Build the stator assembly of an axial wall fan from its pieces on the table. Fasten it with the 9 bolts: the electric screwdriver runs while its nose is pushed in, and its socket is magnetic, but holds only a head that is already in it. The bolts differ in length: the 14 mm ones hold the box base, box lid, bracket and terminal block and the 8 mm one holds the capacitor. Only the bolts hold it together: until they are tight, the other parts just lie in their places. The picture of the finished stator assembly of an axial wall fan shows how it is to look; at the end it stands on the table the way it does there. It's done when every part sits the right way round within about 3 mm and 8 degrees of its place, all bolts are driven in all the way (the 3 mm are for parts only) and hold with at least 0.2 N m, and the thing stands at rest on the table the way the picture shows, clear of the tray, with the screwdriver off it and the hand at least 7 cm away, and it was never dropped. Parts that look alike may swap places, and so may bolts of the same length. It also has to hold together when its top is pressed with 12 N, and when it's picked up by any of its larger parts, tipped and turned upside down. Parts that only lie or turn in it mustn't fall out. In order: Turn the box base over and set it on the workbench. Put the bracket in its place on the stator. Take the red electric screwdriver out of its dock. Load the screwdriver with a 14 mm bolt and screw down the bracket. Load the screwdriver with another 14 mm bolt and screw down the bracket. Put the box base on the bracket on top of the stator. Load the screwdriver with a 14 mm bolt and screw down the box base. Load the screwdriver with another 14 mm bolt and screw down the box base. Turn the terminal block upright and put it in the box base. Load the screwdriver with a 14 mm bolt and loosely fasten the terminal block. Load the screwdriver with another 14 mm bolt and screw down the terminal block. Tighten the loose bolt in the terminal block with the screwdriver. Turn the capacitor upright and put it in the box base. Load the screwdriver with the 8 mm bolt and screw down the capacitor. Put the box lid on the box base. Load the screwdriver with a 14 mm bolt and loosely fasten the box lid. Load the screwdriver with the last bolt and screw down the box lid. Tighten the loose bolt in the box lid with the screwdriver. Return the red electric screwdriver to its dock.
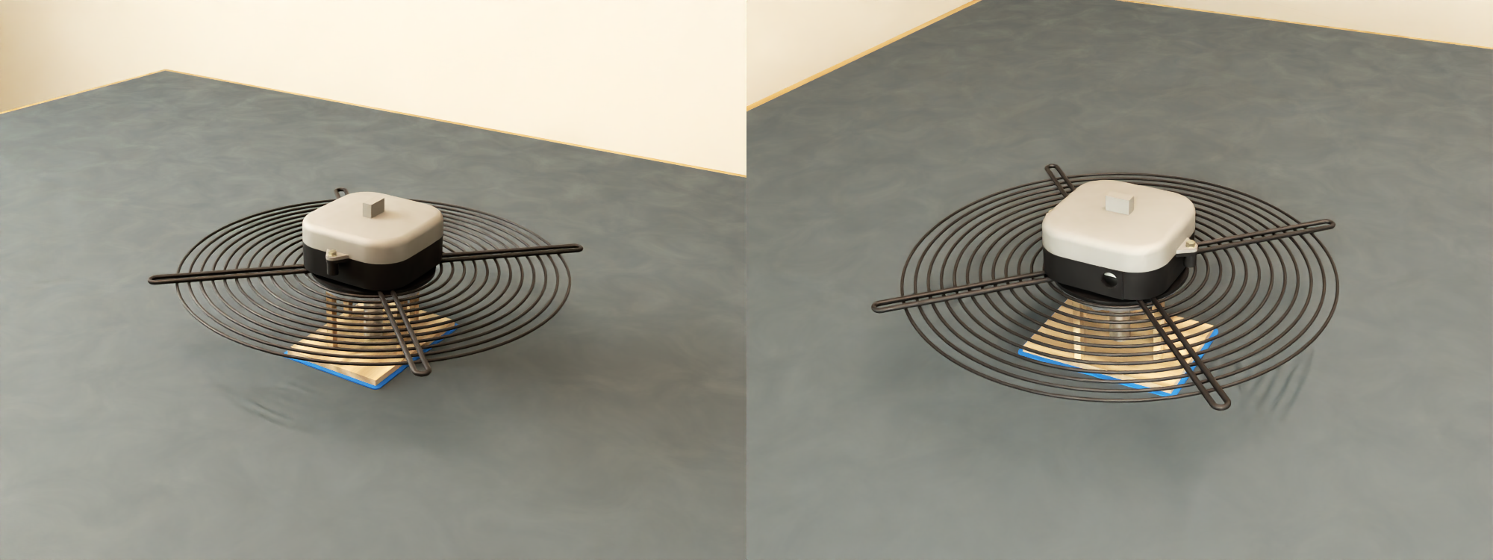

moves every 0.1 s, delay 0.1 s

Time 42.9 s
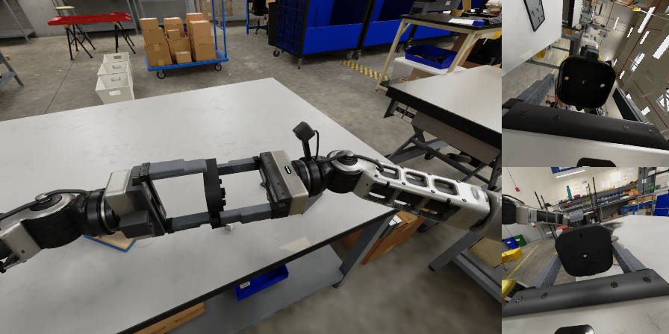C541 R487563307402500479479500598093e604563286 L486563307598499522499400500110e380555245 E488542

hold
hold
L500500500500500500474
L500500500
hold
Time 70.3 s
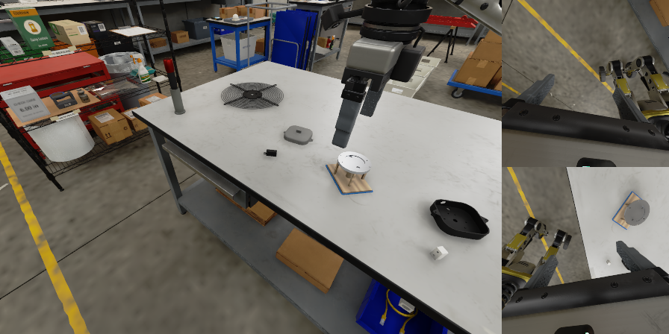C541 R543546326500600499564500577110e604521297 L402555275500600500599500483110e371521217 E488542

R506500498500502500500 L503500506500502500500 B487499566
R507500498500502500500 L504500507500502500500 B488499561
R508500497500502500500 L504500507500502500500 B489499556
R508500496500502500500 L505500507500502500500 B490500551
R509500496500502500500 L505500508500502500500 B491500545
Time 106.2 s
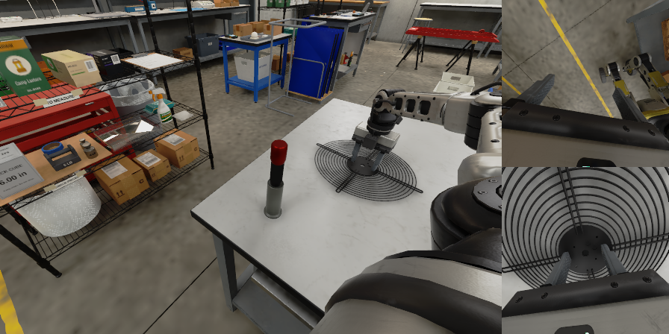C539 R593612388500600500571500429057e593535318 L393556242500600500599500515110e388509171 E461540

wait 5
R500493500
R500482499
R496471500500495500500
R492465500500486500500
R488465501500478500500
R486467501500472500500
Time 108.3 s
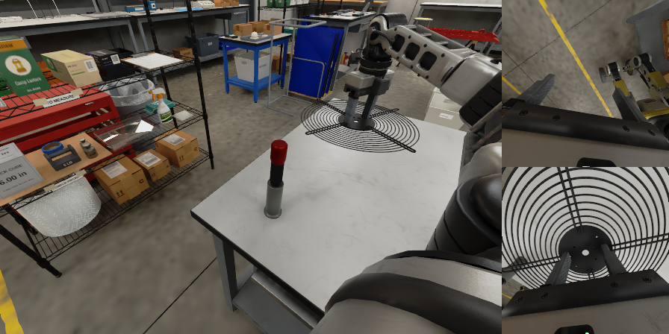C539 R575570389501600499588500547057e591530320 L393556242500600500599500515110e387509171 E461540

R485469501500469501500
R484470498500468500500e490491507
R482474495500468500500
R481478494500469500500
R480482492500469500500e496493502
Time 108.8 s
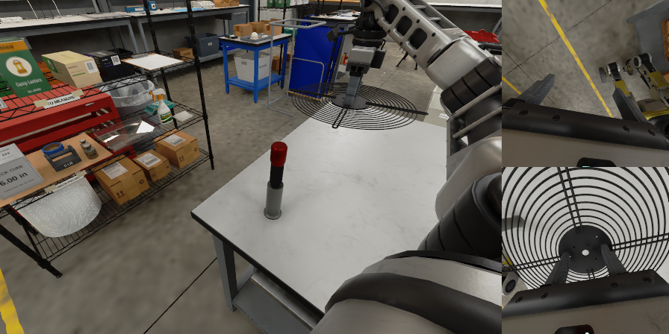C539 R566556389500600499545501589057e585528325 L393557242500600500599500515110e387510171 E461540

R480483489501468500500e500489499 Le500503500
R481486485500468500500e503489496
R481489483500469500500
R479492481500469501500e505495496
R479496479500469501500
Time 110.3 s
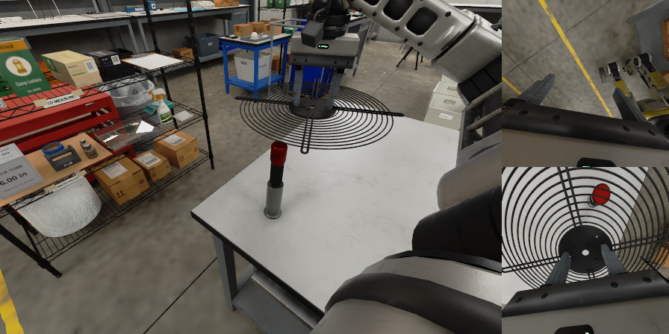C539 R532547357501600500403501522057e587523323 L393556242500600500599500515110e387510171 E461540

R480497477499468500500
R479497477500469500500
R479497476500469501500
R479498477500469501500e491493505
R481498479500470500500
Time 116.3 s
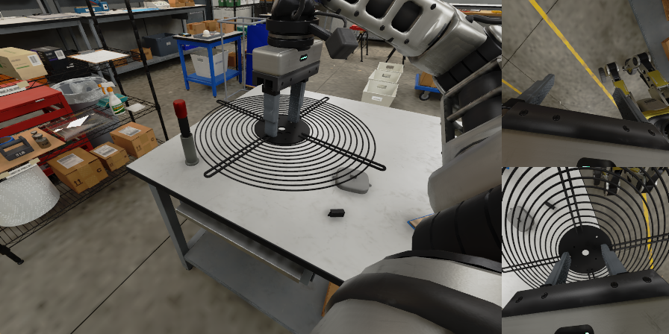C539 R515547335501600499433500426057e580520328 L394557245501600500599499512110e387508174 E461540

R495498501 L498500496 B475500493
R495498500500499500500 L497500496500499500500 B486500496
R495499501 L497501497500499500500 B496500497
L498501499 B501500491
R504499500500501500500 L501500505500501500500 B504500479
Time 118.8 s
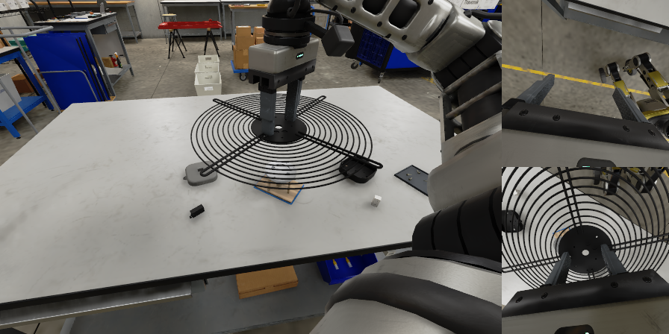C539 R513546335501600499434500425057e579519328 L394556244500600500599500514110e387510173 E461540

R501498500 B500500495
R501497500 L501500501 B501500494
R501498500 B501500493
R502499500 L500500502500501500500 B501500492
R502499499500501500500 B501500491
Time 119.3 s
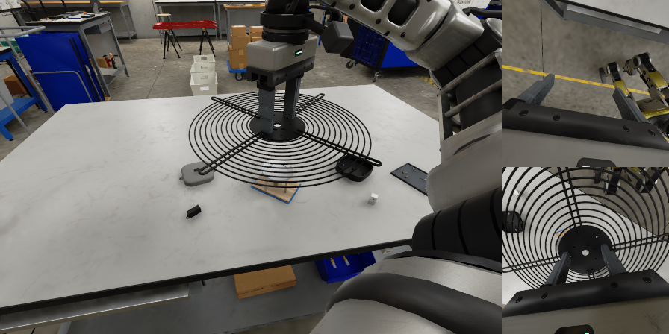C539 R513545335501600499434500425057e578518328 L394555243500600499599500514110e388508172 E461540

R502499499 L500500502 B501500490
B502500490
R502498500 L501500501 B502500489
L501500501 B502500488
R502498500 L501500502500501500500 B501500487
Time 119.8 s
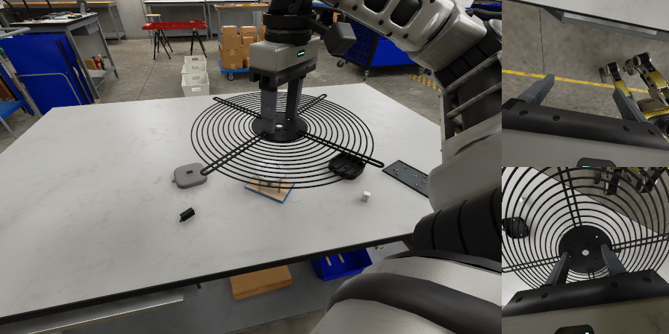C539 R514545335501600499434500425057e579519328 L394555244500600499599500513110e387508173 E461540

R502498500500501500500 B501500486
L500500501 B502500486
R501499499 L500500501 B502500485
B502500485
R502498500 L501500501 B502500484
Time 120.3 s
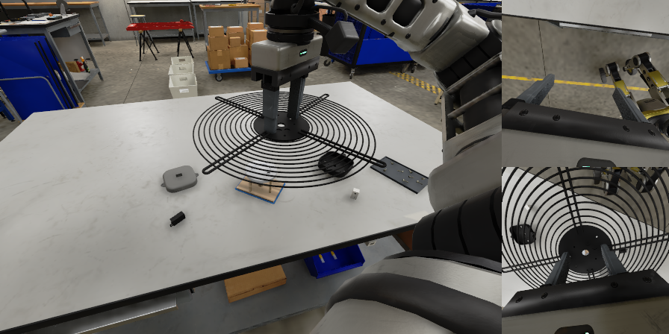C539 R514545335501600499433500426057e580519327 L394555245500600499599500512110e387507174 E461540

R501498500 B502500483
R501498500 L500500501500501500500 B502500483
B502500483
B502500483
R500499500500501500500 L500500500 B503500482
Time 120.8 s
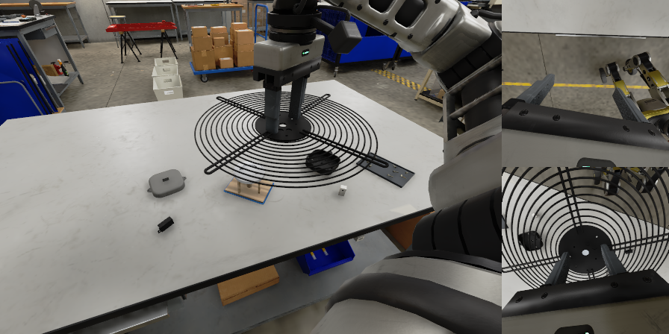C539 R515545335501600499433500426057e580519327 L394555246500600499599500512110e387507174 E461540

R501499500 B503500482
L500500501 B502500482
B502500482
B502500482
B502500482
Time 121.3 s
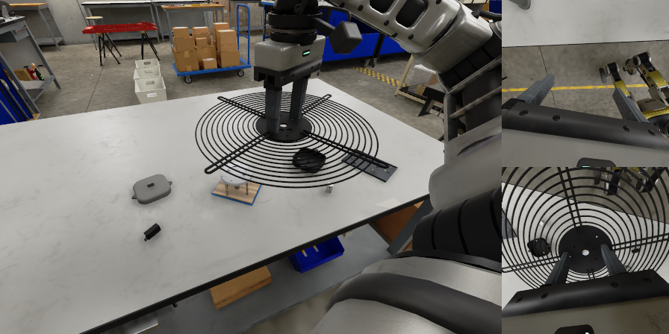C539 R515545335501600499432500426057e580519327 L394555246500600499599500512110e387507175 E461540

B502499482
B503499482
B503500483
R499498499 L499500499 B502501483
R498498499 L499500498 B502500483
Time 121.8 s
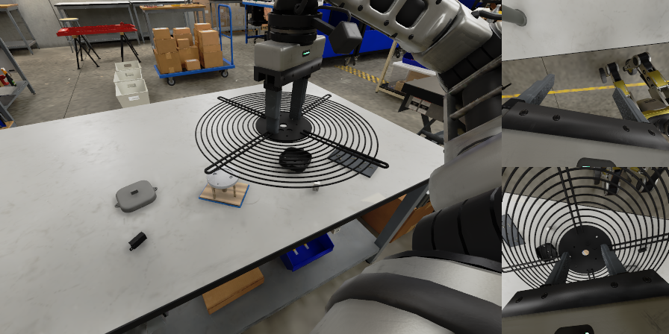C539 R515545335501600499432500426057e580519327 L394555246500600499599500512110e387507175 E461540

B502500484
B502500484
R499499500500499500500 L500500499 B502500485
B502500485
R499498500 L500500499 B502500486
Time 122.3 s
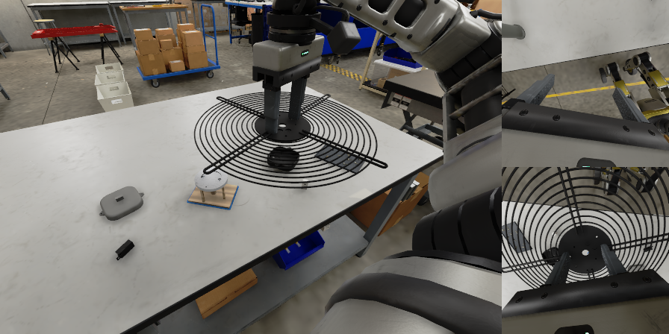C539 R515545335501600499433500426057e580519327 L394555246500600499599500512110e387507174 E461540

L500500498500499500500 B502500487
R499498500 B501500488
L500500499 B501500488
R499499499 L500500499 B501500489
R498499499 L499500498 B502500490
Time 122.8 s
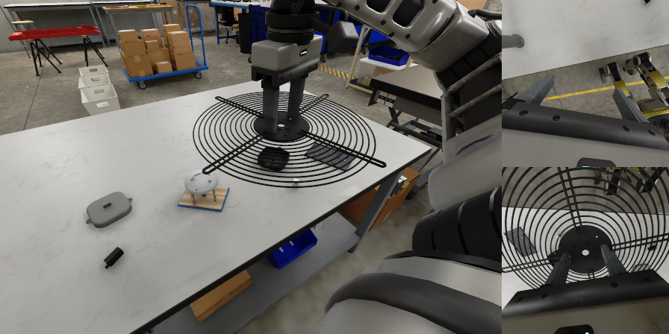C539 R514545335501600499433500426057e580519328 L394555245500600499599500512110e387507174 E461540

R498498500500499500500 B501500491
R498498500 L500500498 B501500491
L500500498500499500500 B501500492
R498498500 B501500494
R497498500500499500500 L499500498 B501500495
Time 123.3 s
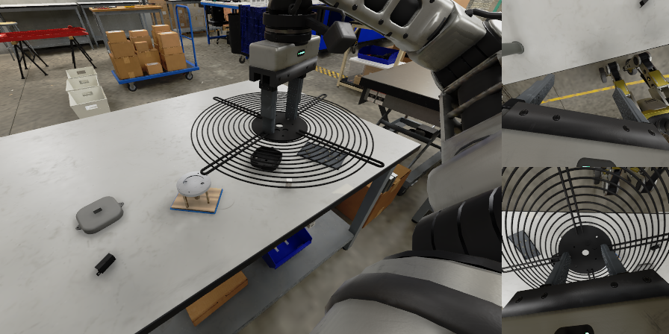C539 R513545335501600499434500425057e579519328 L394555244500600499599500513110e387508173 E461540

L500500497 B501500495
R499499500 L500500498
R498499500 L499500498500499500500 B500500498
L499500497
R498498500
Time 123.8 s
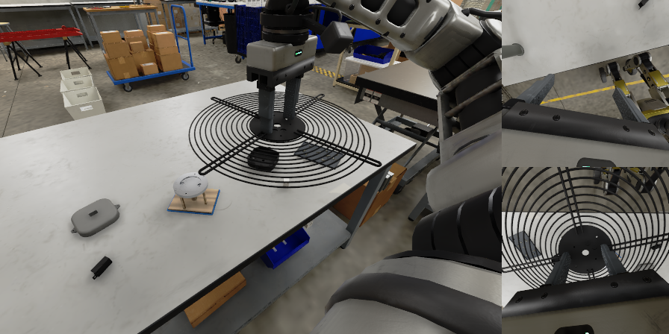C539 R512545335501600499434500425057e578518328 L394555243500600499599500514110e387509172 E461540

R499498500500499500500 L500500499
R499498500
R499498499 L499500498
hold
L500500500
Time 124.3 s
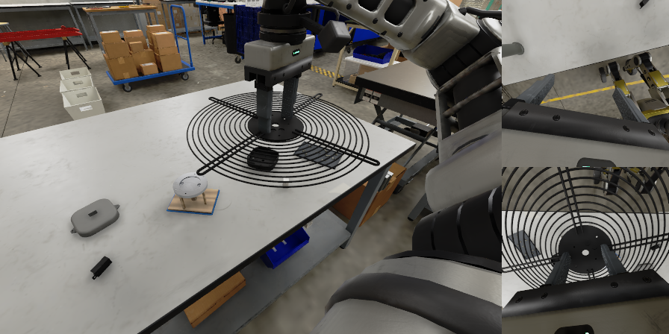C539 R512545335501600499435500424057e577518329 L393555242500600499599500514110e388509171 E461540

R500499500
hold
hold
hold
R500500500
hold
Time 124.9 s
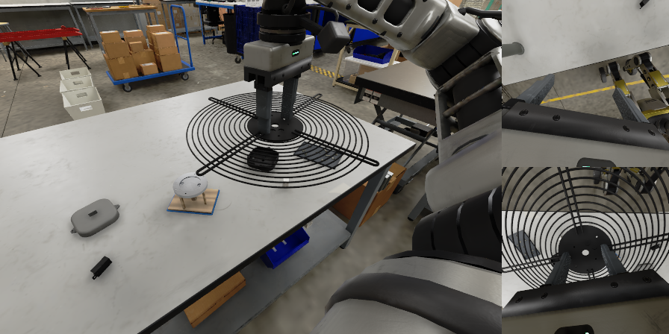C539 R512545335501600499435500424057e577518329 L393555242500600499599500514110e388509171 E461540

E511500
E538500
E572500
E600500
E614500
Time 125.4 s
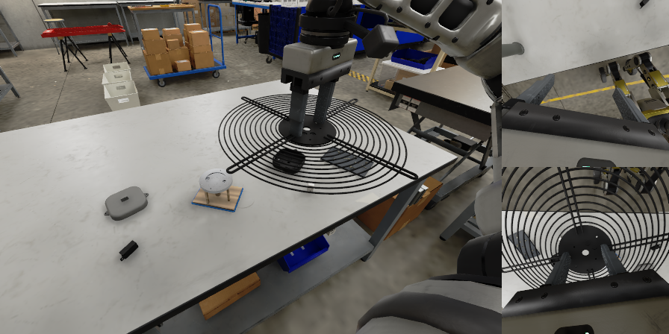C539 R531546331501600499422500437057e594518313 L398555262500600499600500496110e379509193 E472540

E609500
E585500
E551500
hold
hold
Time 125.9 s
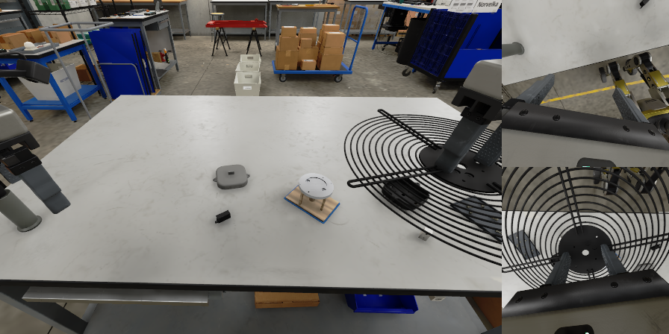C539 R575546306500600499402500479057e623518261 L425555304500600499587500451110e377509252 E499540

hold
hold
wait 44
L497500501500500500497
L492499503500498500500
L483497507500496500489
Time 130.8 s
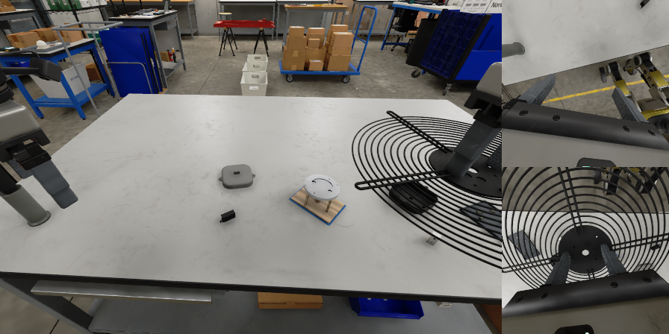C539 R576546305500600499402500481057e623518259 L425555306500600499586500450107e377509254 E500540

L471494514500495500500
L461492519500493500489
L455491521501492500500
L453491522501492500490
L454491523500492500500e503495504
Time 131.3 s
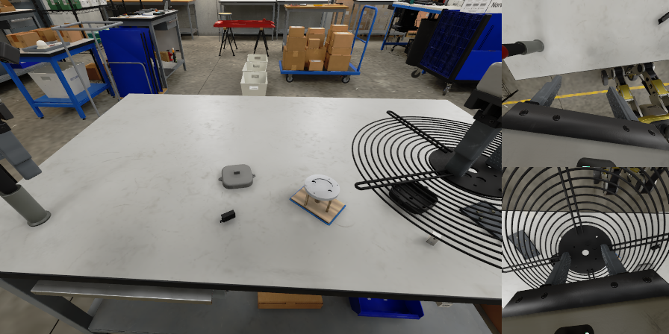C539 R576546305500600499402500481057e623518259 L406551315501600500592499460075e375512252 E500540

L456492523500492501495
L456493520501494501500
L455496518501497501500
L454500520
L455502521500499501500
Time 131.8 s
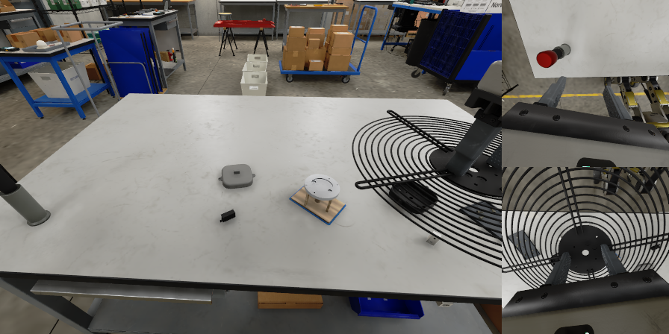C539 R576545305500600499402500481057e624518259 L382548326501600500595499470070e377510255 E500540

L457503520
L463503518
L473503514
L484503509
L493502504
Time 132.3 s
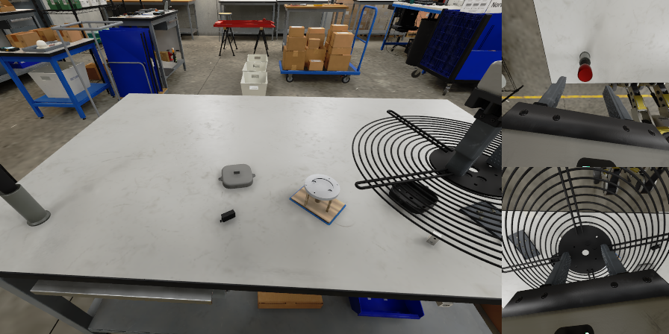C539 R576545305500600499402500481057e623518259 L363550335501600499596499471070e383508267 E500540

hold
hold
hold
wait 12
L500503500500500500496
L501511500
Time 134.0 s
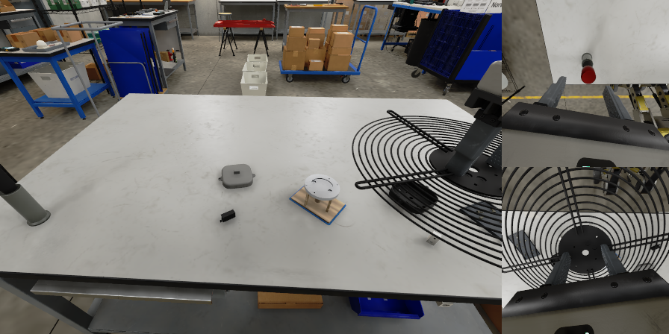C539 R576545305500600499402500481057e623518259 L362550336500600500596500471070e384509268 E500540

L503522501500500499494e495505495
L504535500
L503543499501500500500
L502545499
L502540499
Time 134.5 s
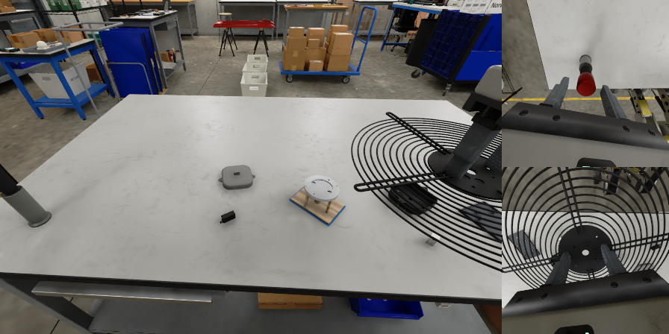C539 R576546305500600499402500481057e624519258 L364565336500600500596500471060e381514266 E500540

L501532499
L500523500
L500515501
L500509500
hold
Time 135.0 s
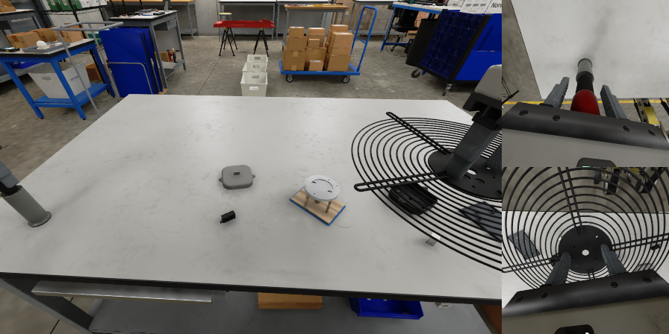C539 R576546305500600499402500481057e624519258 L364581336500600500596500471060e380520265 E500540

hold
L500503500499500500460
L500503500499500500460
L500503500500500500460
L500503500500500499490
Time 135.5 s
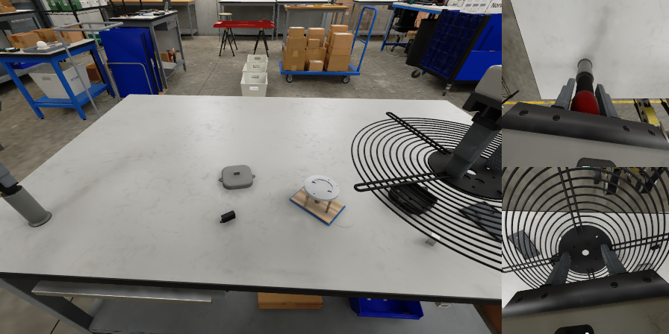C539 R576546305500600499402500481057e623519259 L364581336500600500596500471035e380520266 E500540

L500503500500500499490
L500503500500501500490
hold
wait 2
L500503500500500499500
hold
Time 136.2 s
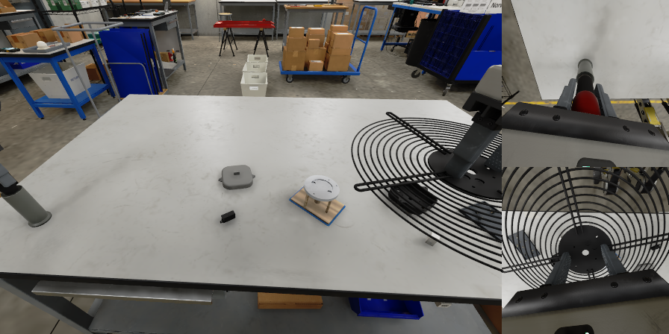C539 R576546305500600499402500481057e623519259 L364581336500600501596500471035e379520265 E500540

hold
hold
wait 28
L500498500
L500491500
L501476499
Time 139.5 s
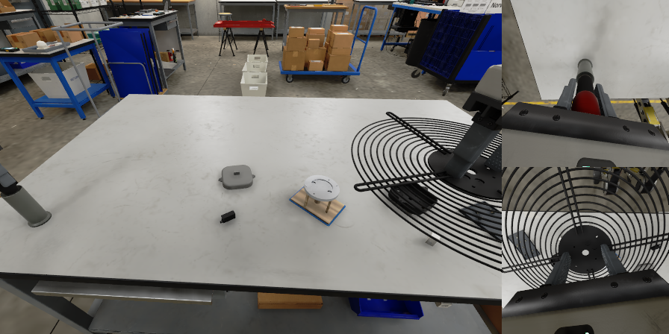C539 R576546305500600499402500481057e624519258 L364581336501600500596499471035e380520265 E500540

L501461499
L500457499e505483501
L500459499
L500460499
L500462499
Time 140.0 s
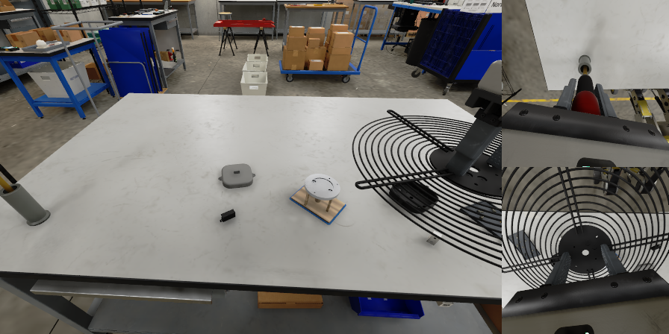C539 R576545305500600499402500481057e623518259 L364560335501600501596499471035e381512265 E500540

L507467498500502500500
L517473496500504500500
L531484493500507501500
L541494489500509500500
L547498485499511500500
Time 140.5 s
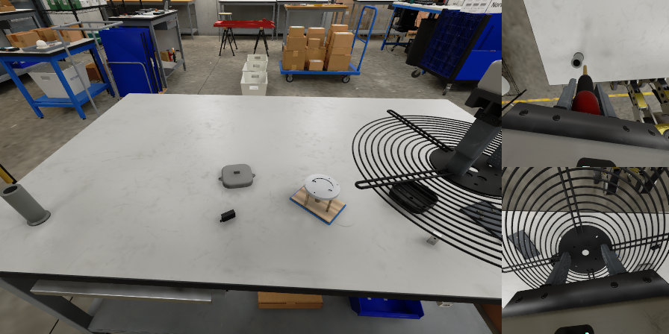C539 R576545305500600499402500481057e623518259 L374547333500600501593500463035e382507263 E500540

L549498484499512499500
L549498485500512499500e496498491
L547497486500511499500
L547496486500511500500
L547496485500512500500
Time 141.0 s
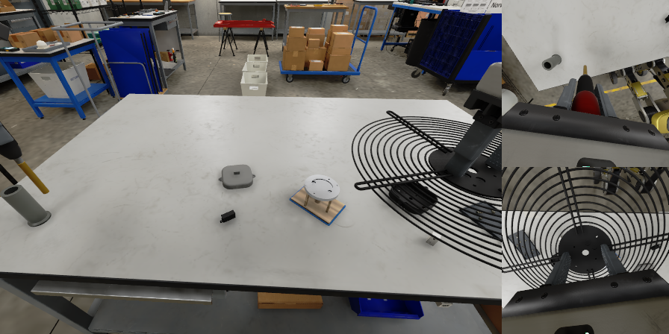C539 R576546305500600499402500481057e624518259 L399546325500600500583500444035e379508258 E500540

L548496485499512499500
L550497485499511499500e507489506
L549499485500511499500
L546500485500511500500
L535501489500508499500
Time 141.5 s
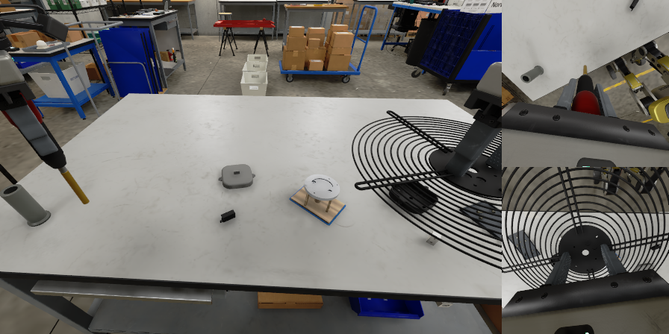C539 R576546305500600499402500481057e623518259 L425545317500600500569500428035e381503260 E500540

L523501494499505499500
L512499497
L504499499500501500500
hold
hold
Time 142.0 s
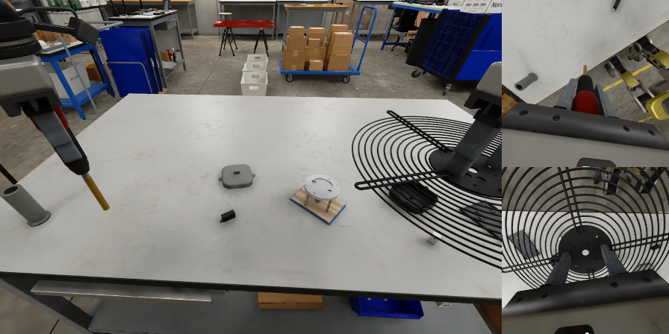C539 R576545305500600499402500481057e623518259 L434545314500600500564500423035e384501263 E500540

hold
L500499499
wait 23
B500500499
R501498498 L502499501 B497500493
R505498495500502500500 L506499504500502500500 B491500481
R512498489500504500500 L513499507500504500500 B485500468
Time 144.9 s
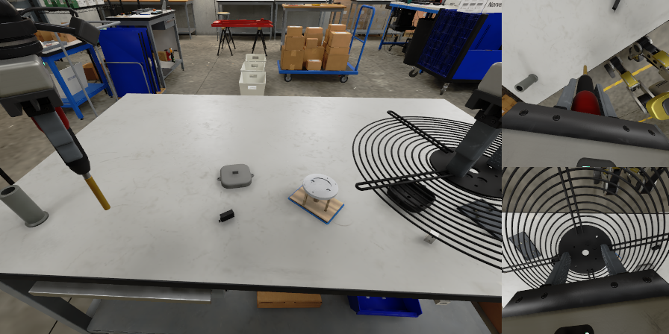C539 R576545304500600499402500481057e624518259 L435545315500600500564500423035e384501263 E500540

R516498485500505500500 L518498509500505500500e513490513 B480501456
R516498485501505500500 L520498511501505500500 B475501446
R514498485501505500500 L518499510501505500500 B471502437
R513498486500504500500 L516499507500504500500 B469502431
R511498489500503500500 L513499506500504500500 B467502426
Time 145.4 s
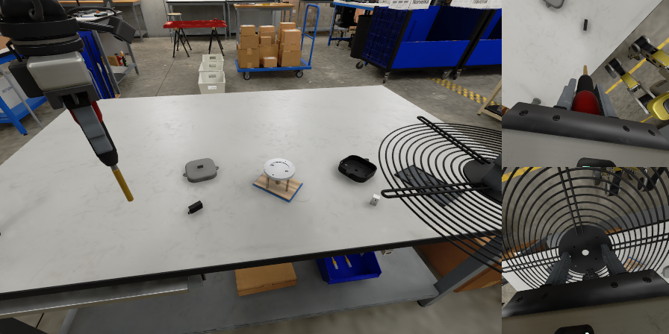C539 R584546297500600499400500490057e626521255 L444545320500600500557500418035e389497269 E500540

R508498492500503500500 L510499505 B466502424
R505498493 L507499502501502500500 B465503423
B466503426
R498498501 L498499499500500499500 B469502430
R495499504500499500500 L494499498500498499500 B472502437
